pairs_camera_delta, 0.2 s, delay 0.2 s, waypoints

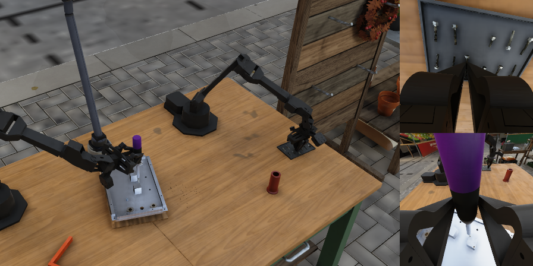R -223 74 1813, 65 -13 75, 70 48 -53, 31. L 430 74 2220, -7 77 63, 78 -35 52, 2. Camera 2194, 7 -78 -63

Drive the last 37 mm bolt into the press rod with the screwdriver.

R: position x=+0 y=+2 z=+1 rotation rx=-0.3 ry=-0.1 rz=+0.3 grip=-10 | L: rotation rx=-0.1 ry=+0.7 rz=+0.2 grip=-2
